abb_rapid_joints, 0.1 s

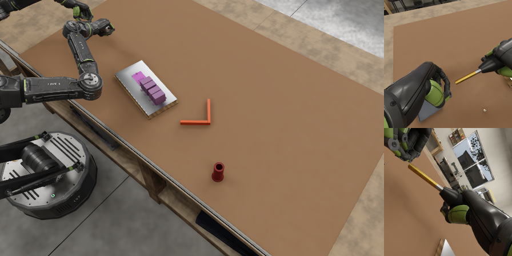R joints 68 31 -70 102 14 -79 49, 616 -127 886, 43 -27 -86, 90 21 38, 0, tips 35 63 103, 20 36 70, 5 35 70, -9 31 64, -22 31 61. L joints 71 24 -57 77 68 -74 54, 592 33 884, -25 -48 -84, -97 7 25, 0, tips 16 -42 105, 19 -50 107, 7 -45 63, -10 -43 56, -22 -42 51. Torso joints 311. Base. Camera -36 -1171 1863, 42 35 -84, 64 -77 0
T_ROB_R: MoveAbsJ [68.2,31.2,-70.5,102.4,14.1,-79.4,49.4], vmax, fine, tool0;
T_ROB_R: g_MoveTo 0.0;
T_ROB_R: Set_thumb [35.4,63.1,103.2];
T_ROB_R: Set_index [19.8,36.2,70.0];
T_ROB_R: Set_middle [5.4,34.9,69.5];
T_ROB_R: Set_ring [-9.0,31.2,64.4];
T_ROB_R: Set_little [-22.0,31.1,60.6];
T_ROB_L: MoveAbsJ [70.8,23.5,-57.3,77.4,68.1,-74.4,54.3], vmax, fine, tool0;
T_ROB_L: g_MoveTo 0.0;
T_ROB_L: Set_thumb [15.7,-41.6,105.3];
T_ROB_L: Set_index [19.4,-50.1,107.4];
T_ROB_L: Set_middle [6.5,-44.9,62.7];
T_ROB_L: Set_ring [-10.0,-42.8,56.0];
T_ROB_L: Set_little [-22.3,-41.8,50.7];
Set_torso [311.2];
Set_base [0.0,0.0,0.0];

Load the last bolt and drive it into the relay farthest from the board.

T_ROB_R: MoveAbsJ [68.3,33.6,-69.4,103.7,15.7,-78.7,48.5], vmax, fine, tool0;
T_ROB_R: Set_thumb [33.8,66.0,101.6];
T_ROB_R: Set_index [21.0,44.2,56.0];
T_ROB_R: Set_middle [5.3,43.1,57.2];
T_ROB_R: Set_ring [-10.5,41.3,54.5];
T_ROB_R: Set_little [-20.9,41.0,51.5];
T_ROB_L: MoveAbsJ [70.8,23.5,-57.3,77.4,68.1,-74.4,54.4], vmax, fine, tool0;
T_ROB_L: g_MoveTo 0.4;
T_ROB_L: Set_thumb [18.2,-41.6,103.8];
T_ROB_L: Set_index [19.4,-52.1,105.9];
T_ROB_L: Set_middle [6.5,-44.4,66.8];
T_ROB_L: Set_ring [-10.0,-40.3,60.6];
T_ROB_L: Set_little [-21.7,-40.7,55.3];
